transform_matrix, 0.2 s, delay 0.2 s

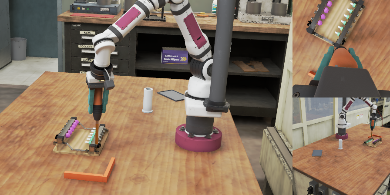R 354 157 166, 12 -29 -95, -93 -37 0, 32. Camera 150 1472 652, 3 -95 -31, -100 -5 5
matrix: 0.355 -0.928 0.116 0.354 -0.882 -0.374 -0.286 0.157 0.309 -0.001 -0.951 0.166; gripper: 0.032

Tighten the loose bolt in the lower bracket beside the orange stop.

matrix: 0.356 -0.928 0.114 0.352 -0.883 -0.374 -0.285 0.158 0.307 0.001 -0.952 0.147; gripper: 0.000
